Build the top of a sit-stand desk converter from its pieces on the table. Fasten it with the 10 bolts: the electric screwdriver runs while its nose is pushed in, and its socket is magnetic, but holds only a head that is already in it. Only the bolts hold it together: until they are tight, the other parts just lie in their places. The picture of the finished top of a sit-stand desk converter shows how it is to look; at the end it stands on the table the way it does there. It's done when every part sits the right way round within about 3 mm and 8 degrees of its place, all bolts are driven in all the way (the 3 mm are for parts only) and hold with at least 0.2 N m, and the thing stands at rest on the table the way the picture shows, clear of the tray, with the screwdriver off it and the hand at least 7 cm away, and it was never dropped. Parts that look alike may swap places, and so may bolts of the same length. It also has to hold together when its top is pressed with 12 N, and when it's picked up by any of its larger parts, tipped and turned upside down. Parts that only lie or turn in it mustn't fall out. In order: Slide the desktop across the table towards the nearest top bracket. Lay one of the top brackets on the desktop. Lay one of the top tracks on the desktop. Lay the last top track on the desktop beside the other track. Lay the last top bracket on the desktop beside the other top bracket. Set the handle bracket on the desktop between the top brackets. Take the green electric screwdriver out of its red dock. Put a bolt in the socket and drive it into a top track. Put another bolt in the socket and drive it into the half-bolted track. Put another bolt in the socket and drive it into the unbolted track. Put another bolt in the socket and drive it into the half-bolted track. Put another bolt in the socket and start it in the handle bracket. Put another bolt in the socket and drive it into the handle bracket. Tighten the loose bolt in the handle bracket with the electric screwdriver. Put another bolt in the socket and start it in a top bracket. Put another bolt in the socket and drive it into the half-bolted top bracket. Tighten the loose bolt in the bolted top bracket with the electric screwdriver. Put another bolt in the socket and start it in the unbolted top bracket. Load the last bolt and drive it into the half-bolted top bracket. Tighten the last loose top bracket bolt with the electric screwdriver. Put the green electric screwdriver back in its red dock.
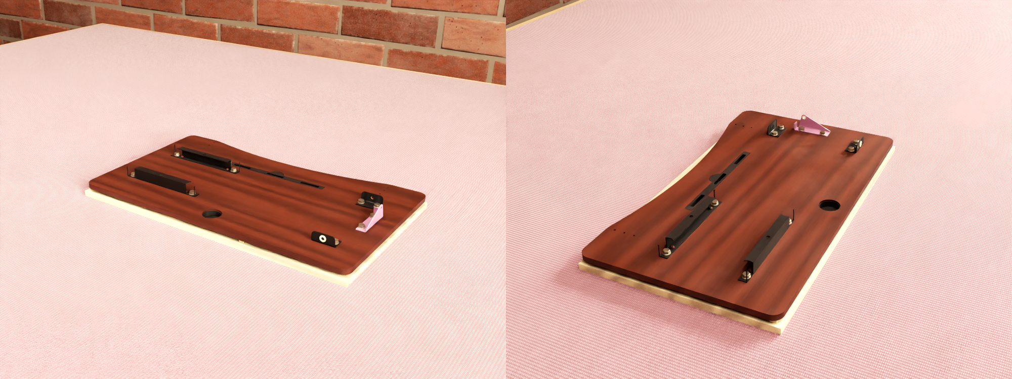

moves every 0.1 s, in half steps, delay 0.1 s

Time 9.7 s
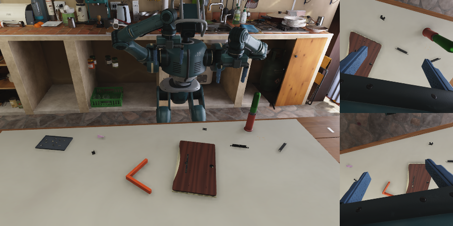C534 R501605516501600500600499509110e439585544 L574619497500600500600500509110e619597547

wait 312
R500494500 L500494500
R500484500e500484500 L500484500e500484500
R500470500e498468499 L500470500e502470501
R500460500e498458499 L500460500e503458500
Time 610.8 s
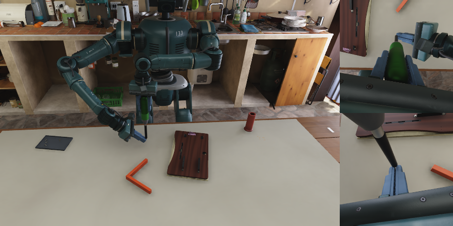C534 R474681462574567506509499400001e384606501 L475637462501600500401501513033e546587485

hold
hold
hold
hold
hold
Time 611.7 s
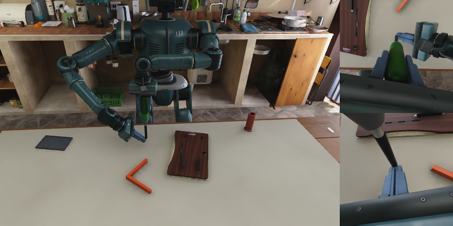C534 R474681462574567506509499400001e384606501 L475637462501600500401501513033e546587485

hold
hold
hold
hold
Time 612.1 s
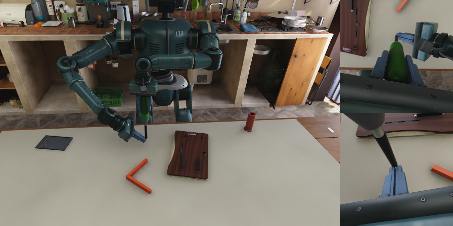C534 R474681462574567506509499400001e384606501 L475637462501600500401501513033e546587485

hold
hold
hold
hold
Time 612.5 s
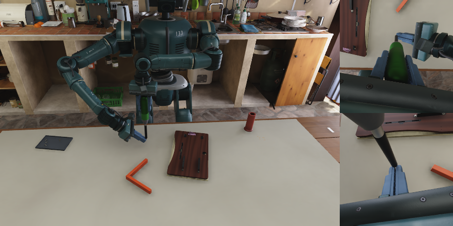C534 R474681462574567506509499400001e384606501 L475637462501600500401501513033e546587485

hold
hold
hold
hold
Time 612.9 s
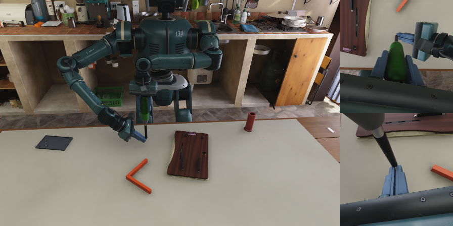C534 R474681462574567506509499400001e384606501 L475637462501600500401501513033e546587485

hold
hold
hold
hold
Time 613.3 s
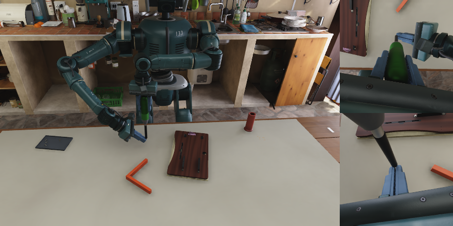C534 R474681462574567506509499400001e384606501 L475637462501600500401501513033e546587485

hold
hold
hold
hold
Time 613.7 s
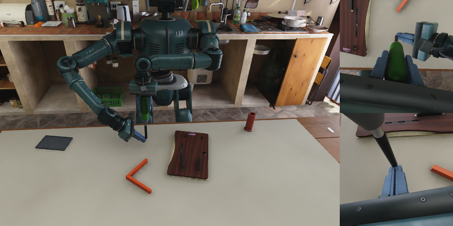C534 R474681462574567506509499400001e384606501 L475637462501600500401501513033e546587485

hold
hold
hold
hold
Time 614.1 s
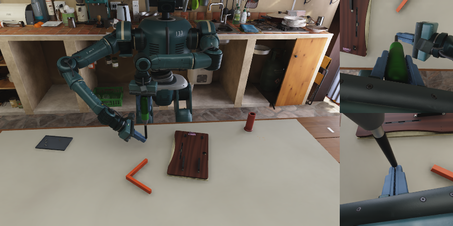C534 R474681462574567506509499400001e384606501 L475637462501600500401501513033e546587485

hold
hold
hold
hold
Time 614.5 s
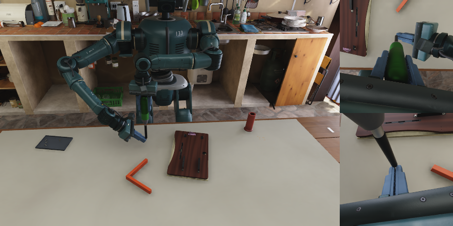C534 R474681462574567506509499400001e384606501 L475637462501600500401501513033e546587485

hold
hold
hold
hold
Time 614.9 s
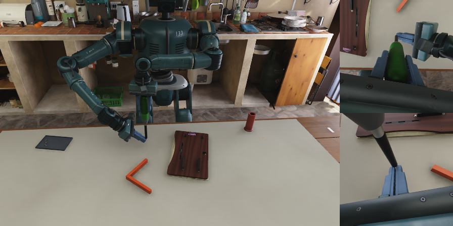C534 R474681462574567506509499400001e384606501 L475637462501600500401501513033e546587485

hold
hold
hold
hold
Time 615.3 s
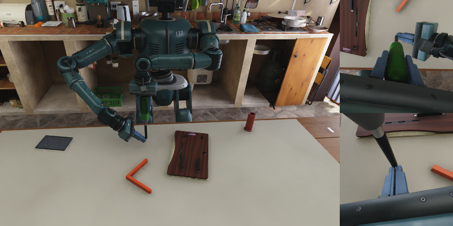C534 R474681462574567506509499400001e384606501 L475637462501600500401501513033e546587485

hold
hold
hold
hold
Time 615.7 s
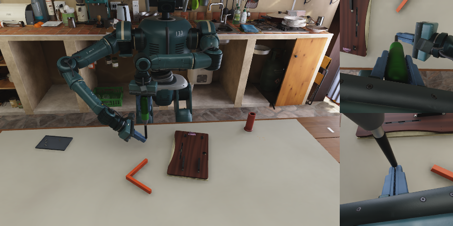C534 R474681462574567506509499400001e384606501 L475637462501600500401501513033e546587485

hold
hold
hold
hold
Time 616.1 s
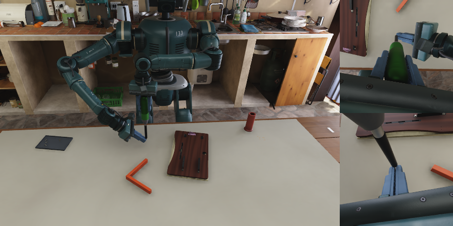C534 R474681462574567506509499400001e384606501 L475637462501600500401501513033e546587485

hold
hold
hold
hold
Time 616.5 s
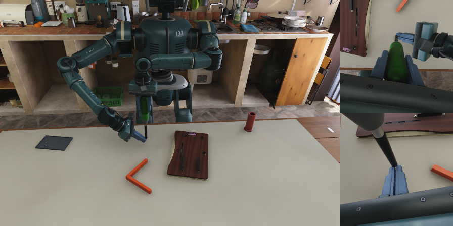C534 R474681462574567506509499400001e384606501 L475637463501600499401501513033e546587485

hold
hold
hold
hold
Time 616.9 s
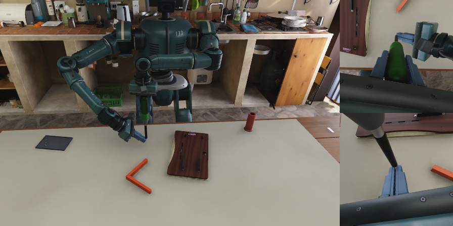C534 R474681462574567506509499400001e384606501 L475637462501600500401501513033e546587485

hold
hold
hold
hold
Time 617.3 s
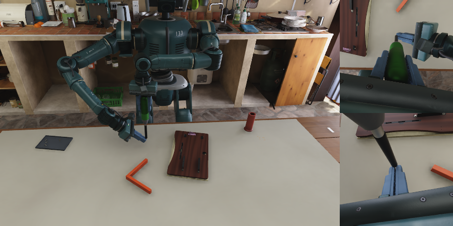C534 R474681462574567506509499400001e384606501 L475637462501600500401501513033e546587485

hold
hold
hold
hold
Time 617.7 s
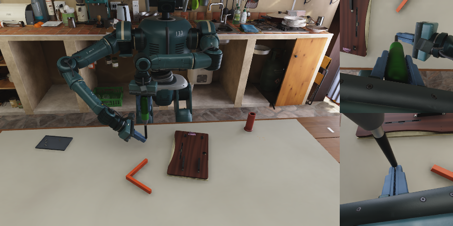C534 R474681462574567506509499400001e384606501 L475637462501600500401501513033e546587485

hold
hold
hold
hold
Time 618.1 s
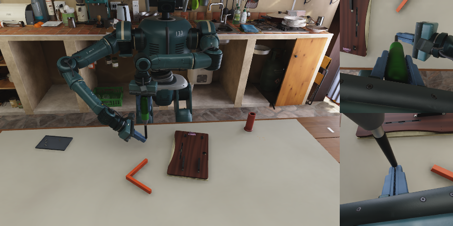C534 R474681462574567506509499400001e384606501 L475637462501600500401501513033e546587485

hold
hold
hold
hold
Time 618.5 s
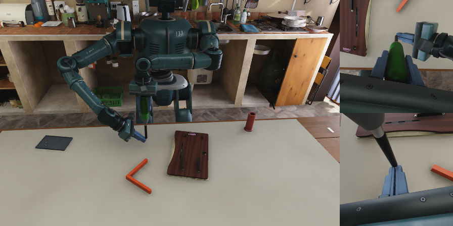C534 R474681462574567506509499400001e384606501 L475637462501600500401501513033e546587485

hold
hold
hold
hold
